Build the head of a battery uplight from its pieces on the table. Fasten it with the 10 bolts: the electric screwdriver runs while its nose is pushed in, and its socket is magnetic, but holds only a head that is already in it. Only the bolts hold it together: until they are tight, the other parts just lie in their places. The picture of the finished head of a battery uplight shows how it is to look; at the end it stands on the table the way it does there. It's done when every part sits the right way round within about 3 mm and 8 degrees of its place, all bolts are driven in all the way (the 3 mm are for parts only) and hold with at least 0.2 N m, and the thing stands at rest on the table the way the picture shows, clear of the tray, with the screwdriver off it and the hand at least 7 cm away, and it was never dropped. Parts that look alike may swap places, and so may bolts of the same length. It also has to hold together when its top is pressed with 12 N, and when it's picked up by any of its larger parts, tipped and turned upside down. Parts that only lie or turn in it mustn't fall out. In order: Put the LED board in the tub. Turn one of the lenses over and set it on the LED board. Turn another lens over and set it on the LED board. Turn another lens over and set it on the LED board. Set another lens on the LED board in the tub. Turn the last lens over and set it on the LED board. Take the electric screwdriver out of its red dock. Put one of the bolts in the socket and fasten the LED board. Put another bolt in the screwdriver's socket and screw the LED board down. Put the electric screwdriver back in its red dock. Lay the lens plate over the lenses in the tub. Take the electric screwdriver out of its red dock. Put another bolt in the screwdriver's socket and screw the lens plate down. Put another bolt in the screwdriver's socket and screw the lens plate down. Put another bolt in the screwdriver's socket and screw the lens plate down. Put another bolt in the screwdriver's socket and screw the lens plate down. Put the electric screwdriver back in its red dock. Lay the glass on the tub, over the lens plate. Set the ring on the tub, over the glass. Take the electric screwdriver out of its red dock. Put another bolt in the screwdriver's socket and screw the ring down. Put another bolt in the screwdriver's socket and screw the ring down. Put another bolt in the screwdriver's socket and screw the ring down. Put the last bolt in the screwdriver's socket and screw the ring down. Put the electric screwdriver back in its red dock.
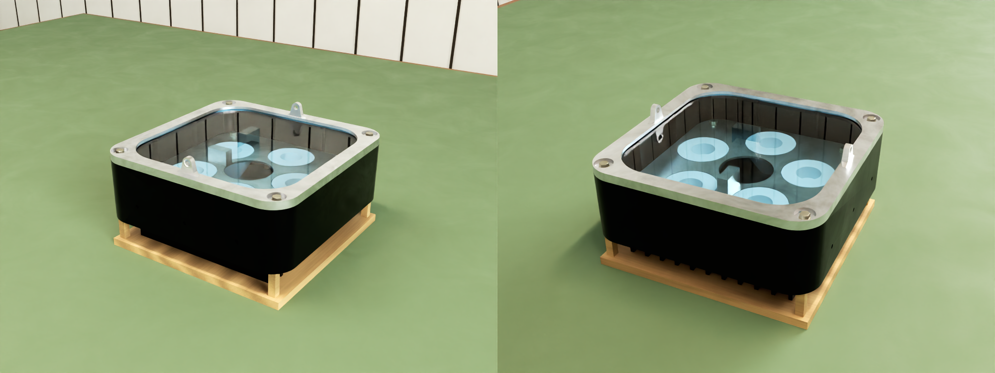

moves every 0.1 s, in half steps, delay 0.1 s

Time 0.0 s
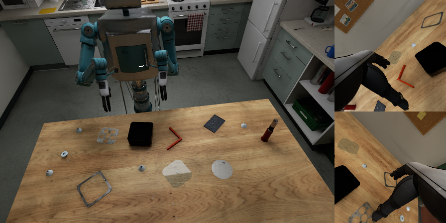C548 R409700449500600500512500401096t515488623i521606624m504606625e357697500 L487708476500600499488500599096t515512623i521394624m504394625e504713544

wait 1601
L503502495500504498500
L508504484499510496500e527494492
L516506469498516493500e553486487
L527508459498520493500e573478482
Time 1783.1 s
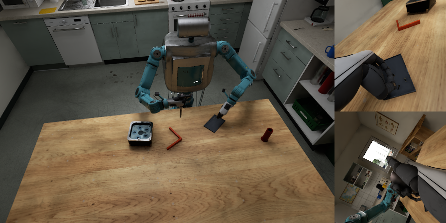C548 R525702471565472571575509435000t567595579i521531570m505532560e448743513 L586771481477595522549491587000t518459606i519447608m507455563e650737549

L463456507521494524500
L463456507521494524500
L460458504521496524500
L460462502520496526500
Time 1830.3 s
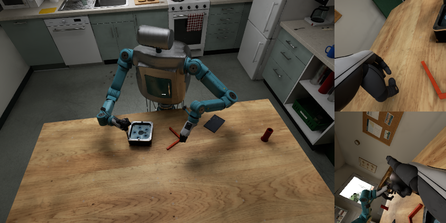C548 R443719433592472527530509405000t567595579i521531569m505532560e393745514 L520750416500600500554500584005t517467606i518438608m507457574e593723473

hold
hold
hold
R500508500
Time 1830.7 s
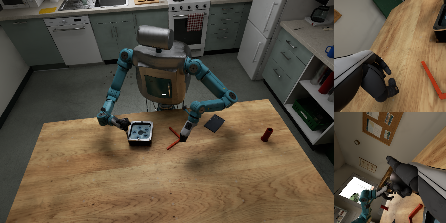C548 R443719433592472527530509405000t567595579i521531569m505531560e393745514 L520750416499600500554500584005t517467606i518438608m507457574e593723473

hold
hold
R500510500
hold
hold
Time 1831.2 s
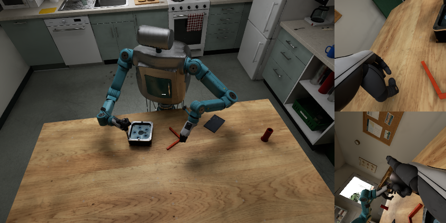C548 R443720433592472527530508405000t567595579i521531570m505532560e393745514 L520750416500600500554500584005t517467606i518438608m507457574e593723473

hold
R498510500
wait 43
R500508498
R499504498
R497500497
R494498499
R496490499
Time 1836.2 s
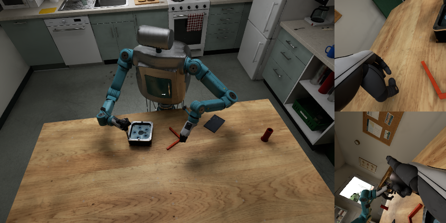C548 R443719433592472527530509405000t567595579i521531570m505532560e393745514 L520750416500600500554500584005t517467606i518438608m507457574e593723473

R497480497
R499470498
R500466502
R500476502
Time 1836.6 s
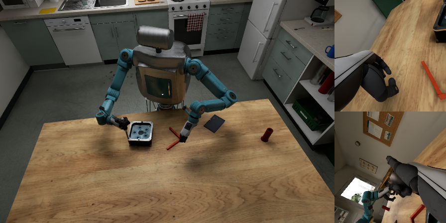C548 R442715433592471526530509405000t567595579i521531569m505532560e392744514 L520750416500600500554500584005t517467606i518438608m507457574e593723473

R500490500
hold
hold
hold
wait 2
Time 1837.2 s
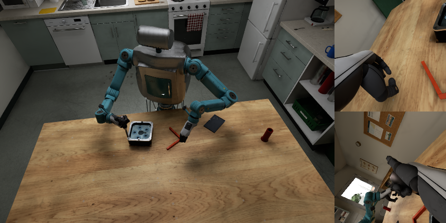C548 R442712433592471526530509405000t567595579i521531569m505532560e391744513 L520750416500600500554500584005t517467606i518438608m507457574e593723473

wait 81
R500496500
R500488500
R500478500
R500474500
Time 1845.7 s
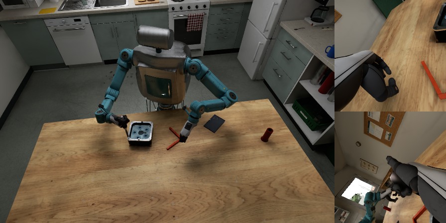C548 R442712433592470526530509405000t567595579i521531569m505532560e391743513 L520751416500600500554500584005t517467606i518438608m507457574e593723473

R500478502
R500488502
hold
hold
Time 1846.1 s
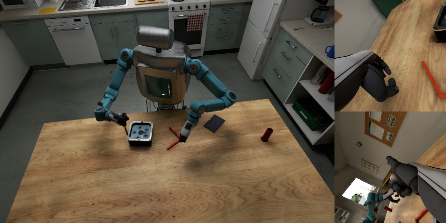C548 R442707433592471526530509405000t567595579i521531569m505532560e390742512 L520750416500600500554500584005t517467606i518438608m507457574e593723473

hold
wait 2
B497499507
B492498521
B486497536
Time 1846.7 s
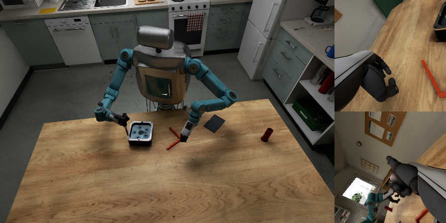C548 R444708433591470528532509406000t567595579i521531569m505532560e390742512 L522751418500600500553500585005t517467606i518438608m507457574e593723475

B481495549
B477494559
B474493565
B474493568
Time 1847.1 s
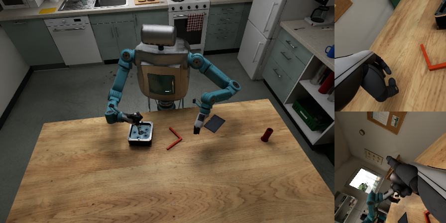C548 R464707437586470542546509412000t567595579i521531569m505532560e398742506 L544751434500600500539500592005t517467606i518438608m507457574e604723499

B475493567
B476494561
B480495552
B485496540
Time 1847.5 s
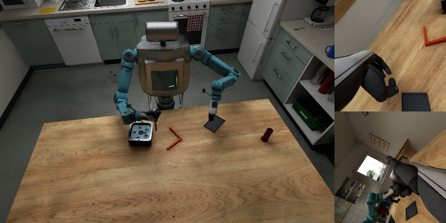C548 R488707446576470558563509423000t567595579i521531569m505532560e409742501 L567750459499600499520501598005t517467606i518438608m507457574e613723535

B490497526
B496499511
hold
hold
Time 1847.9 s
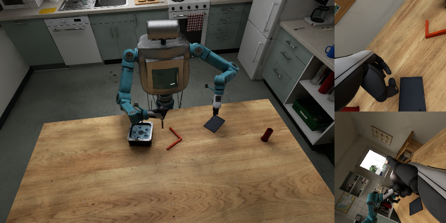C548 R496707450572470563568509427000t567595579i521531569m505532560e415742499 L573750468500600499513501599005t517467606i518438608m507457574e614723551

hold
hold
hold
hold
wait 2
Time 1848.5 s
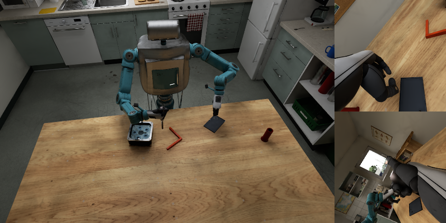C548 R496707450572471563568509427000t567595579i521531569m505532560e414742499 L573750468500600500513500599005t517467606i518438608m507457574e614723551

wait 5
R495494505 L507508506500494502500
R486488513500498500500 L515518514501488504500
R468484527498494500500 L527534523502478507500
R453482539498490501500 L537548532501468511500
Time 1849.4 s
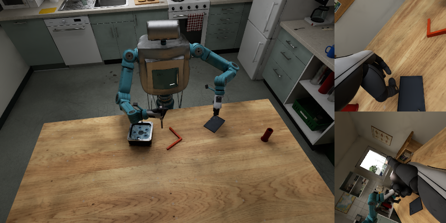C548 R494706451571470563568509427000t567595579i521531569m505532560e413742499 L574752469498600500509500600005t517467606i518438608m507457574e615723553

R442480547498488500500 L543558540501462513500
R440484551498486500500 L545562542500460515500
R451488539498488500500 L545562541498460514500
R467490525 L544562538499462512500
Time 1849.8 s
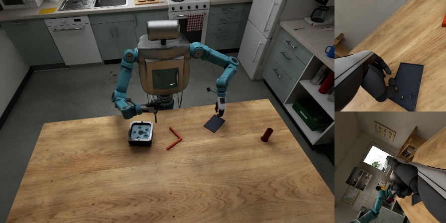C548 R483703461566471569574508433000t566595579i521531569m505532560e404743504 L583764477488599499482499598005t517467606i518438608m507457574e617720567

R484494513498496500500 L534558529499470510500
R495498505 L521552522499480506500
L510536511500490502500
L501520502
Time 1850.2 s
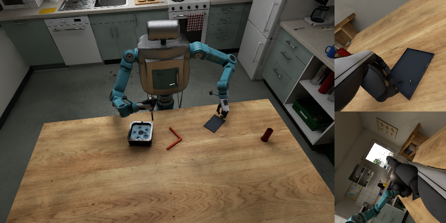C548 R478702464564471571576508435000t566595579i521531569m505532560e401743506 L590777483481598495461498592005t517467606i518438608m507457574e615722577

L498510500
hold
L500500500
hold
